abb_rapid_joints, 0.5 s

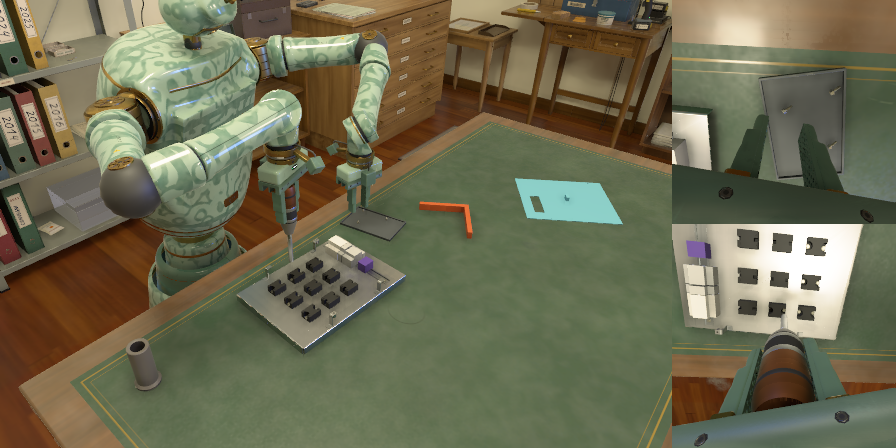R joints 108 44 -84 119 -123 119 36, 442 -168 204, 1 0 -100, 0 -100 0, 38. L joints 112 30 -116 108 -111 79 -151, 469 122 63, -1 0 -100, 43 90 -1, 30. Torso joints 234. Base. Camera 930 -903 775, -38 73 -57, 89 45 -1
T_ROB_R: MoveAbsJ [107.6,44.0,-83.9,119.2,-122.9,118.9,35.5], vmax, fine, tool0;
T_ROB_R: g_MoveTo 37.7;
T_ROB_L: MoveAbsJ [111.7,29.8,-116.3,108.5,-111.2,79.0,-151.5], vmax, fine, tool0;
T_ROB_L: g_MoveTo 30.4;
Set_torso [233.7];
Set_base [0.0,0.0,0.0];

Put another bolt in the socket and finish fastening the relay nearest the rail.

T_ROB_R: MoveAbsJ [107.7,44.0,-83.8,119.2,-122.9,119.0,35.5], vmax, fine, tool0;
T_ROB_R: g_MoveTo 27.7;
T_ROB_L: MoveAbsJ [112.1,29.8,-116.1,108.4,-110.7,79.5,-151.8], vmax, fine, tool0;
